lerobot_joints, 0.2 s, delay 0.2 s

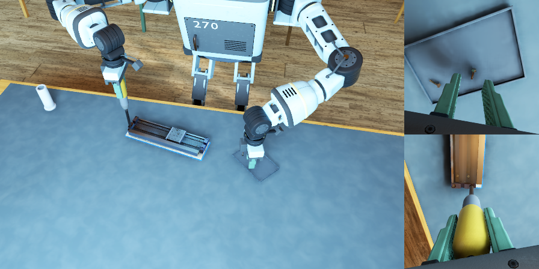R joints 115 61 -88 120 -89 92 -36, 430 -286 212, 0 -1 -100, 100 8 0, 34. L joints 103 35 -104 92 -100 71 166, 509 183 29, 0 0 -100, 96 27 0, 30. Torso joints 431. Base. Camera 1236 161 1013, -63 -13 -76, -19 98 -1
{"right_j1.pos": 115.1, "right_j2.pos": 61.4, "right_j3.pos": -88.5, "right_j4.pos": 119.7, "right_j5.pos": -88.9, "right_j6.pos": 92.1, "right_j7.pos": -36.1, "right_grip.pos": 31, "left_j1.pos": 103.1, "left_j2.pos": 34.8, "left_j3.pos": -103.5, "left_j4.pos": 92.1, "left_j5.pos": -100.2, "left_j6.pos": 71.0, "left_j7.pos": 165.6, "left_grip.pos": 27, "t1.pos": 430.6, "forward.pos": 0.0, "left.pos": 0.0, "turn_left.pos": 0.0}

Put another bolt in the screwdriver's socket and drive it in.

{"right_j1.pos": 114.3, "right_j2.pos": 61.3, "right_j3.pos": -88.7, "right_j4.pos": 119.8, "right_j5.pos": -89.6, "right_j6.pos": 91.4, "right_j7.pos": -36.0, "right_grip.pos": 0, "left_j1.pos": 102.9, "left_j2.pos": 34.9, "left_j3.pos": -103.6, "left_j4.pos": 92.0, "left_j5.pos": -100.4, "left_j6.pos": 70.7, "left_j7.pos": 165.5, "left_grip.pos": 9, "t1.pos": 430.7, "forward.pos": 0.0, "left.pos": 0.1, "turn_left.pos": 0.0}
